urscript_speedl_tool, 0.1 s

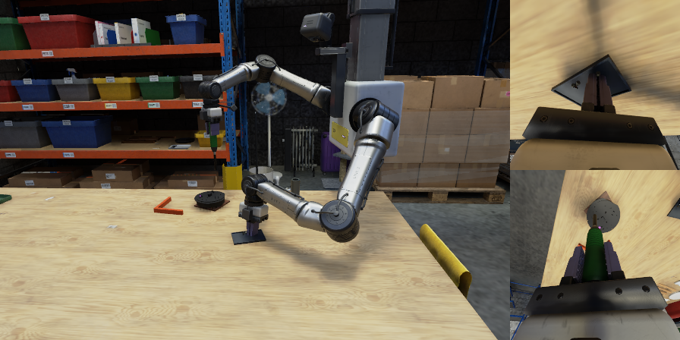R -188 263 1369, 0 100 0, 55 0 -83, 30. L -24 566 1037, -8 99 -11, 82 0 -57, 2. Base. Camera 583, -1 31 95, 100 3 0

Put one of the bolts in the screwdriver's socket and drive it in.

speedl(in_tool([0.000, 0.000, 0.000, 0.00, 0.00, 0.00]), a=5) # right
rq_move(254) # right
speedl(in_tool([0.004, -0.017, -0.044, 0.03, 0.10, -0.04]), a=5) # left
rq_move(255) # left
set_base([0.000, 0.000, 0.00])
